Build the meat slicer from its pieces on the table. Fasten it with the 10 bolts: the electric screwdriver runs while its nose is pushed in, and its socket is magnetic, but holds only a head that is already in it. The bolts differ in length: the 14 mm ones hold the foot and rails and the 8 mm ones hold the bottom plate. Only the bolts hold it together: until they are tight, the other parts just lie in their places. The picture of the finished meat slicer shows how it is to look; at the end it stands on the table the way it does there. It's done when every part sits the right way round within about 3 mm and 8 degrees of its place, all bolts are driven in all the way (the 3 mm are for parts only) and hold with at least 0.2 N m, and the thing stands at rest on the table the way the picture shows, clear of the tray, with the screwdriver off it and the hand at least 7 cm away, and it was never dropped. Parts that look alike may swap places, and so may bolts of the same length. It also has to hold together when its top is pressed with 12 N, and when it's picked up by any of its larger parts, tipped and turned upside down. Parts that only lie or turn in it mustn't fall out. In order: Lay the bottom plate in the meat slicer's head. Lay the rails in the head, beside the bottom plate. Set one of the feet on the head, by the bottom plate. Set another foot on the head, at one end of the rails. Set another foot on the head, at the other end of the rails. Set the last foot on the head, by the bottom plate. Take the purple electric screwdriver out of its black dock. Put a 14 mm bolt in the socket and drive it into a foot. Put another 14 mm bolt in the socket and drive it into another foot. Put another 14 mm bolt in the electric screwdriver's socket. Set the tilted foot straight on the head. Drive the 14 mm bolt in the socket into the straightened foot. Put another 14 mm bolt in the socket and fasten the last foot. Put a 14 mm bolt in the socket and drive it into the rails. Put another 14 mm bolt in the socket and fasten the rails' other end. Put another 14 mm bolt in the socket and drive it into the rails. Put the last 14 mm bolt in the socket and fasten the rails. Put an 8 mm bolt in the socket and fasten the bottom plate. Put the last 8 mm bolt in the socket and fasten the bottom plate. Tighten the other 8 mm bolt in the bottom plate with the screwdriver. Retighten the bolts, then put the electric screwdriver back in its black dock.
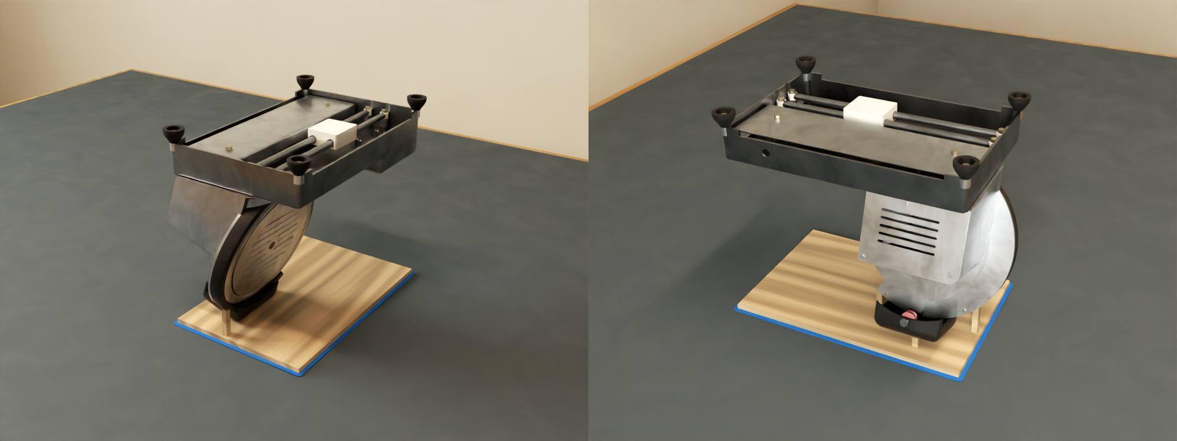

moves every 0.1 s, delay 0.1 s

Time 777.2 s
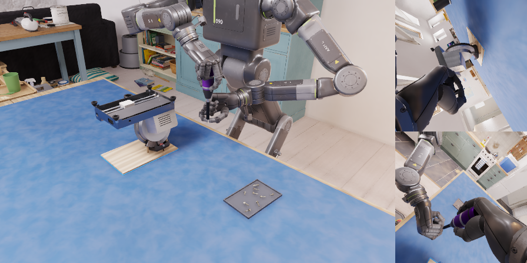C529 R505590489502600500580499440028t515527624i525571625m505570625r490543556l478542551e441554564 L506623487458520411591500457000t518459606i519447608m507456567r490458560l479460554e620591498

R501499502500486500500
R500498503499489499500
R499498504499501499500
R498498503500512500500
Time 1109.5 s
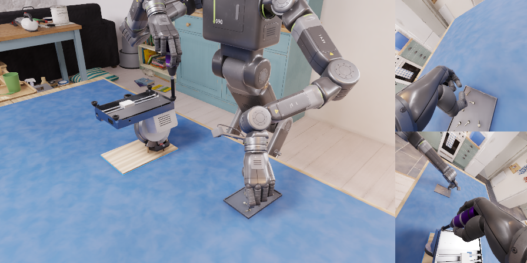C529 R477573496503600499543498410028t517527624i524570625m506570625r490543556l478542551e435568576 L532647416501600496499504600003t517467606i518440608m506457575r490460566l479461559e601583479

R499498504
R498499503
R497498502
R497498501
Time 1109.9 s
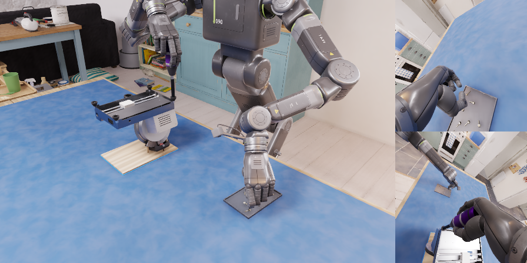C529 R476573496503600499543498410028t517527625i524570625m506570625r490543556l478542551e435568576 L532647416501600496499504600003t517467606i518440608m506457575r490460566l479461559e601583479

R498498500
R501498499
R502499500
R502499501
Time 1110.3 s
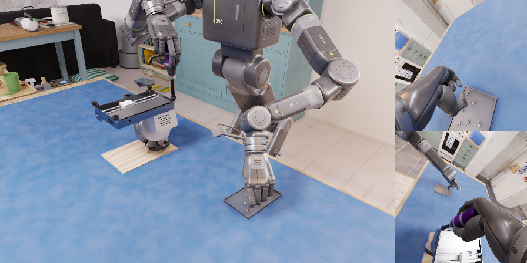C529 R476573496503600499543498410028t517527625i524570625m506570625r490543556l478542551e435568576 L532647416501600496499504600003t517467606i518440608m506457575r490460566l479461559e601583479

R501498502
hold
hold
hold
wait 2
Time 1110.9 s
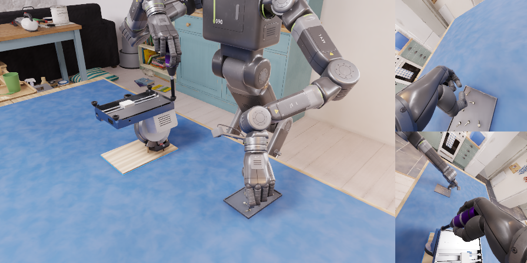C529 R476573496503600499543498410028t517527625i524570625m506570625r490543556l478542551e435568576 L532647416501600496499504600003t517467606i518440608m506457575r490460566l479461559e601583479

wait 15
R500500502
R501502503
R501504503
R500506502
R500506502i498484495
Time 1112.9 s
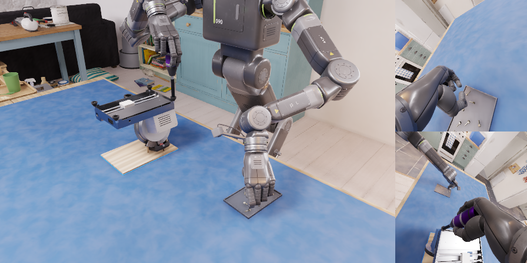C529 R477574496503600499543498410028t517527624i524570625m506570625r490543556l478542551e435568576 L532647416501600496499504600003t517467606i518440608m506457575r490460566l479461559e601583479

R500506502
R500506502
hold
R500506502
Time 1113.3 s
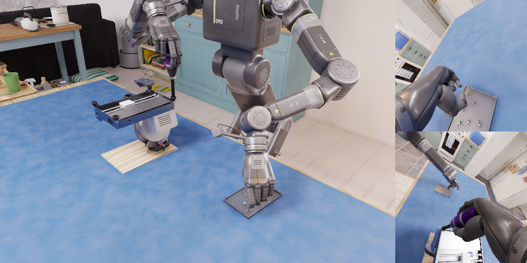C529 R477575496503600498543497410028t517527624i524570625m506569625r490543556l478542551e435569576 L532647416501600496499504600003t517467606i518440608m506457575r490460566l479461559e601583479

R500507502
Rt501532488
R499508502
hold
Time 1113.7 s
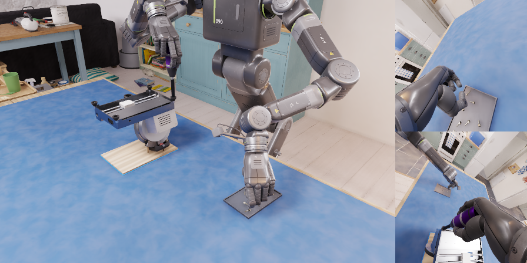C529 R477575496503600498543497410028t517527624i524570625m506569625r490543556l478542551e435569576 L532647417501600496499504600003t517467606i518440608m506457575r490460566l479461559e601583479

Rt502532488
Rt503532488
hold
R500508501
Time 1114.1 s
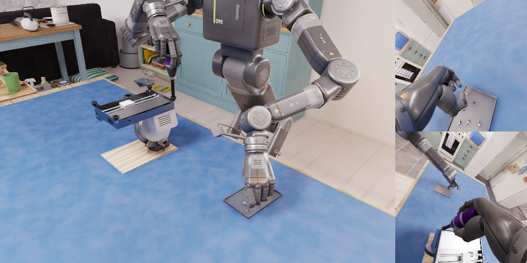C529 R477575496503600498543497410028t516527624i524570625m506570625r490543556l478542551e435569577 L532647417501600496499504600003t517467606i518440608m506457575r490460566l479461559e601583479

hold
hold
hold
hold
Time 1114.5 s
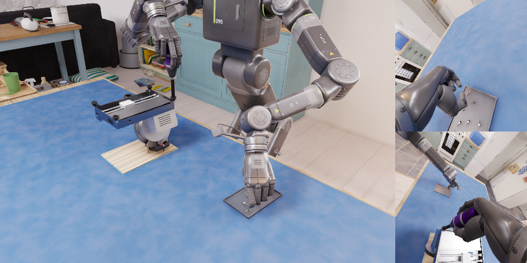C529 R477575496503600498543497410028t516527624i524570624m506570625r490543556l478542551e435569577 L532647417501600496499504600003t517467606i518440608m506457575r490460566l479461559e601583479

R499508502
hold
hold
Rt504532488
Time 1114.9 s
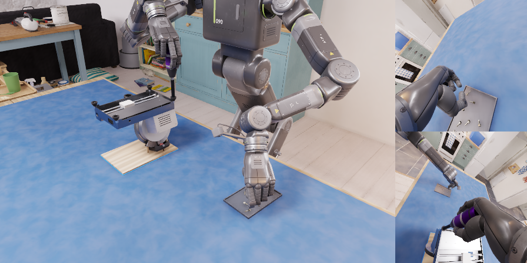C529 R477575496503600498543497410028t516527624i524570624m506570625r490543556l478542551e435569577 L532647417501600496499504600003t517467606i518440608m506457575r490460566l479461559e601583479

hold
hold
hold
R500508502
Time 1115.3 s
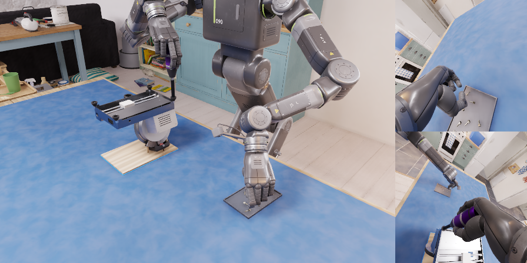C529 R477575496503600498543497410028t517527624i524570625m506569624r490543556l478542551e435569577 L532647416501600496499504600003t517467606i518440608m506457575r490460566l479461559e601583479

hold
Rt502532488
hold
hold
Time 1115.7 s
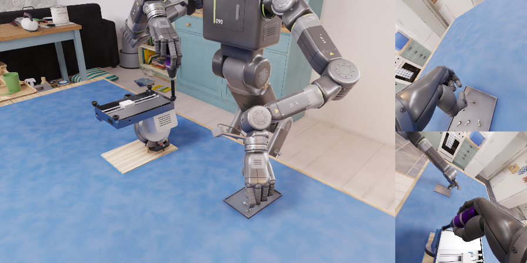C529 R477575496503600498543497410028t517527624i524570625m506569624r490543556l478542551e435570577 L532646417501600496499504600003t517467606i518440608m506457575r490460566l479461559e601583479

hold
R500508501
hold
hold
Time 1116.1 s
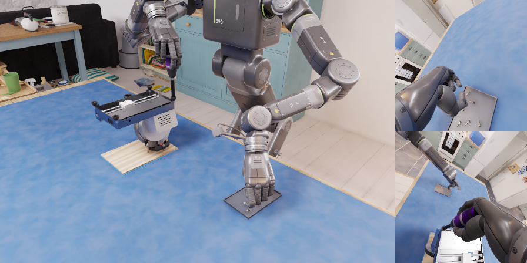C529 R477576496503600498543497410028t517527624i524570624m506569624r490543556l478542551e435570577 L532646417501600496499504600003t517467606i518440608m506457575r490460566l479461559e601583479

R499508502
hold
hold
hold
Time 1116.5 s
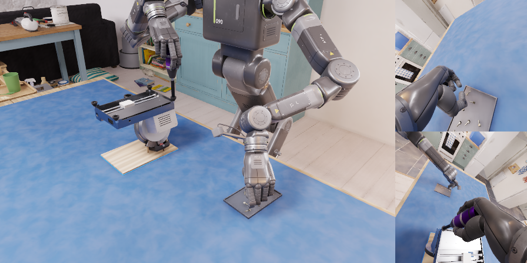C529 R477576496503600498543497410028t517527624i524570624m506570624r490543556l478542551e435570577 L532646417501600496499504600003t517467606i518440608m506457575r490460566l479461559e601583479

hold
hold
hold
hold
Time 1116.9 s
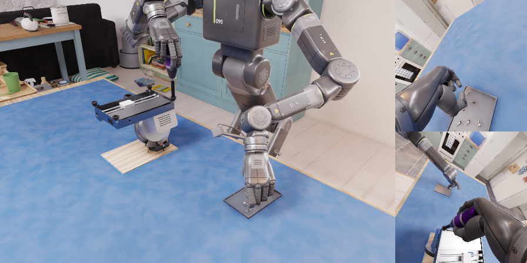C529 R477576496503600498543497410028t517527624i524570624m506570624r490543556l478542551e435570577 L532647417501600496499504600003t517467606i518440608m506457575r490460566l479461559e601583479

R500508501
hold
Rt503532488
R499508502
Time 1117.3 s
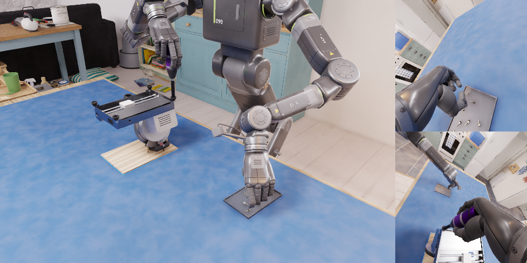C529 R477576496503600498543497410028t512527624i525569624m507571625r490543556l478542551e435570577 L532646417501600496499504600003t517467606i518440608m506457575r490460566l479461559e601583479

Rt512532488m498482494
Rt512532488
hold
Rt504533487m500485495
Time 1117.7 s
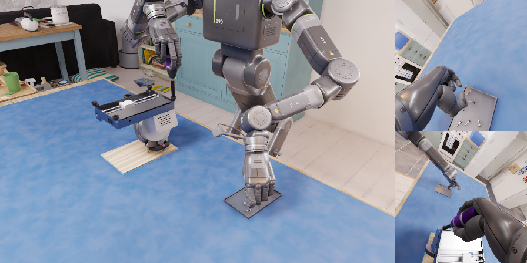C529 R477576496503600498543497410028t519526625i524570624m505569624r490543556l478542551e435570577 L532646417501600496499504600003t517467606i518440608m506457575r490460566l479461559e601583479

Rm500486495
Rt501533487m500487495
Re505509500
hold
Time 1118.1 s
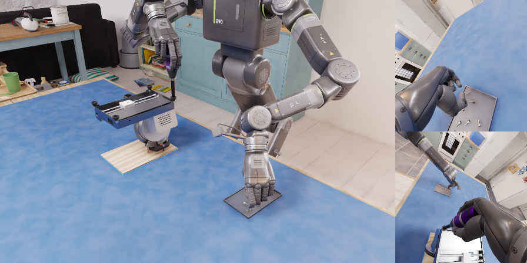C529 R477576496503600498543497410028t519527624i524570624m505569624r490543556l478542551e435570577 L532646417501600496499504600003t517467606i518440608m506457575r490460566l479461559e601583479

Rt501532488
hold
Rt500532488
hold
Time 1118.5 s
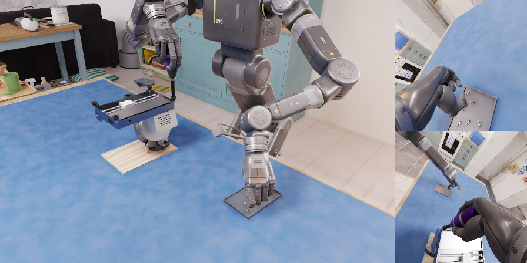C529 R477576496503600498543497410028t519527624i524570624m505569624r490543556l478542551e436571577 L532646417501600496499504600003t517467606i518440608m506457575r490460566l479461559e601583479

hold
hold
hold
hold
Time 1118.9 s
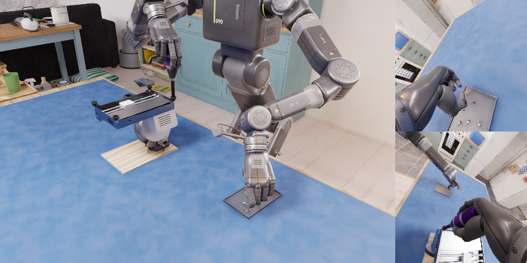C529 R477576496503600498543497410028t519527624i524570624m505569624r490543556l478542551e436571577 L532646417501600496499504600003t517467606i518440608m506457575r490460566l479461559e601583479

Rt500532488
hold
hold
hold
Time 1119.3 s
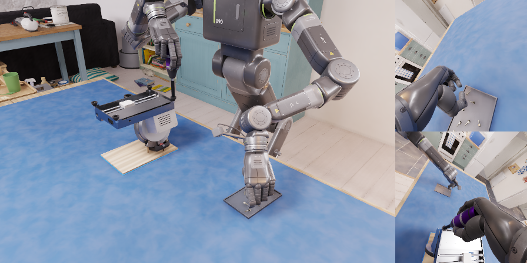C529 R477576496503600498543497410028t518527624i524570624m505569624r490543556l478542551e436571577 L532646417501600496499504600003t517467606i518440608m506457575r490460566l479461559e601583479

hold
hold
Rt499528490i498486497m501488496
Rt498520494i498490498m501492498
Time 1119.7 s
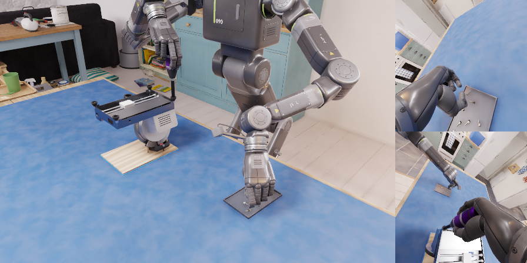C529 R477576496503600498543497410028t518527624i524570624m505569624r490543556l478542551e436571577 L532646417501600496499504600003t517467606i518440608m506457575r490460566l479461559e601583479

Rt498515497i499493499m501494499
R500508501501500499500t498511497i499495499m501496499
Rt499509498i499497499m501497499
R500508502502500499500t499508499i499498500m500498500
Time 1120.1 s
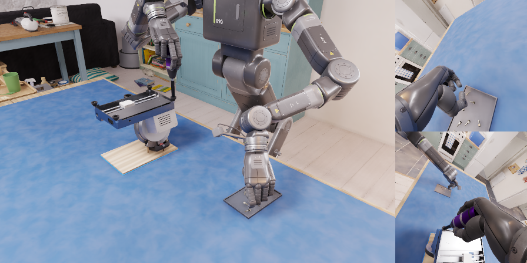C529 R477576496503600498543497410030t516525625i524570625m506570625r490543556l478542551e436571577 L532646417501600496499504600003t517467606i518440608m506457575r490460566l479461559e601583479

Rt499507499i500499500m500499500r500500501l500500501
Rt499506499r500499502
Rt500505499i500499500r500499502l501499502
Rr500499502l501499502
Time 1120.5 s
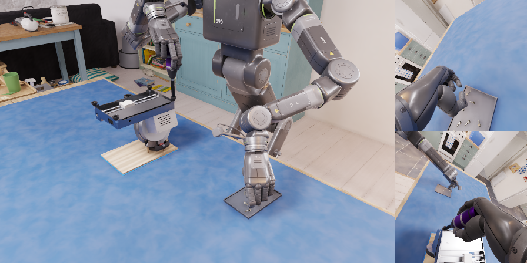C529 R477576496504600499543497410031t516525625i524571625m506571625r490542557l478542552e436571576 L532646416501600496499504600003t517467606i518440608m506457575r490460566l479461559e601583479

Rr500499502l501499502
Rt500505499r500499502l500499502
Rr500499502
Rt500504499i500499500m500499500l500500502
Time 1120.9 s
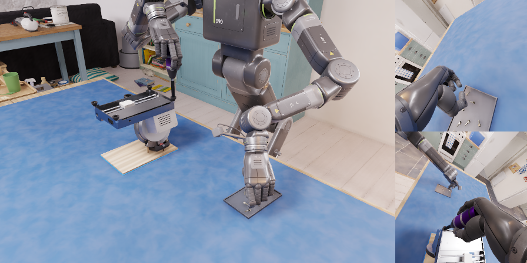C529 R477576496504600499543497410031t516525625i524571625m506571625r490541560l479540554e436571576 L532646416501600496499504600003t517467606i518440608m506457575r490460566l479461559e601583479

Rr500500501
Rt501511498i499497500m500496499r500500501
Rt502521494i499492498m500491497
Rt504532489i498486497m500485495r500501498l500500498
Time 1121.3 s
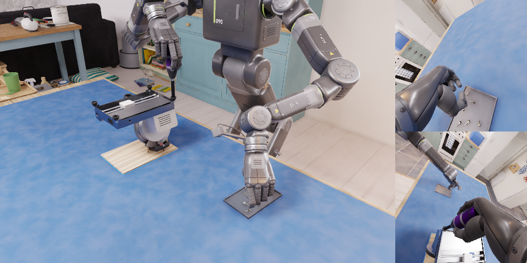C529 R477576496504600499543497410030t516525624i523571625m506571625r490541561l478540556e436571576 L532646416501600496499504600003t517467606i518440608m506457575r490460566l479461559e601583479

Rt504535487i499485496m500484495
Rr500500497l501501498
Rr500501497l501501498
Rl500501498
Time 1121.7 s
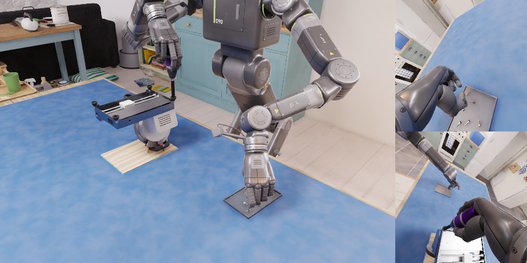C529 R477576496504600499543497410028t516526624i524570625m506570625r490541559l479541553e436571576 L532646417501600496499504600003t517467606i518440608m506457575r490460566l479461559e601583479

Rm499485494
Rr499501499l500501499
hold
R499507502501500499500
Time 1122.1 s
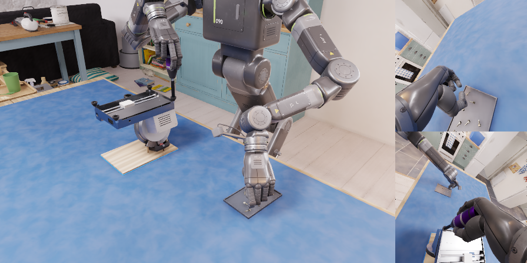C529 R477576496504600499543497410028t516526624i524570625m505570625r490543557l478542552e436571576 L532646417501600496499504600003t517467606i518440608m506457575r490460566l479461559e601583479

Rr500500499
Ri498485496
hold
hold
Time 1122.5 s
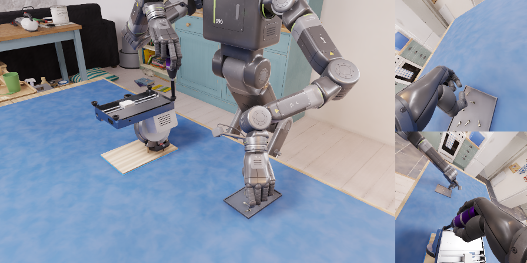C529 R477576496504600499543497410028t516526624i524570625m505570625r490543556l478542551e436571577 L532647417501600496499504600003t517467606i518440608m506457575r490460566l479461559e601583479

hold
hold
hold
hold
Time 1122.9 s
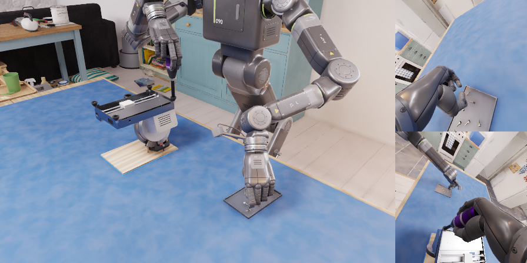C529 R477576496504600499543497410028t516526624i524570625m505570625r490543556l478542551e436571577 L532646417501600496499504600003t517467606i518440608m506457575r490460566l479461559e601583479

hold
hold
hold
hold
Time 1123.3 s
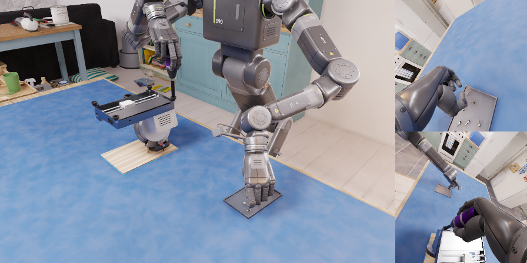C529 R477576496504600499543497410028t516526624i524570625m505570625r490543556l478542551e436571577 L532646417501600496499504600003t517467606i518440608m506457575r490460566l479461559e601583479

R500506502
R500504502t504534487
R500502502
R500498502t504534486
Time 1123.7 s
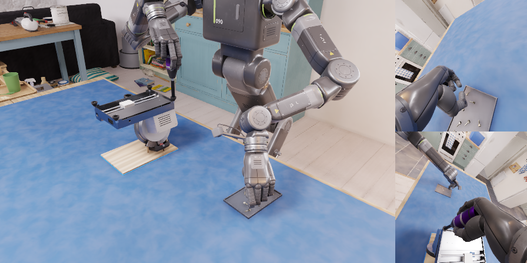C529 R477576496504600499543497410028t517527624i524570625m505570625r490543556l478542551e436571576 L532647416501600496499504600003t517467606i518440608m506457575r490460566l479461559e601583479

R500492502
R500487502
R501483502
R501481502i497484495e496485496
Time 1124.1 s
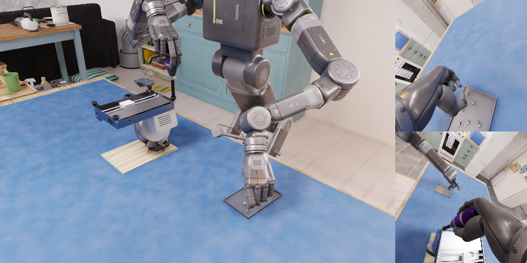C529 R477573496504600500543498410028t517527624i524570625m505570625r490543556l478542551e436570576 L532647416501600496499504600003t517467606i518440608m506457575r490460566l479461559e601583479

R501488502
hold
Rm501485494
hold
hold
